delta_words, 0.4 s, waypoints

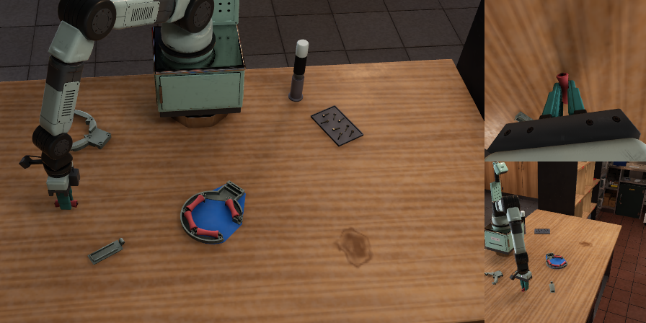R -418 1391 1066, 0 100 -7, -1 7 100, 15. Camera 1429, 3 75 66, 100 -4 0

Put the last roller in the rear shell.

R right 80 up 36 away 8 tipaway 5 cw 2 close 15
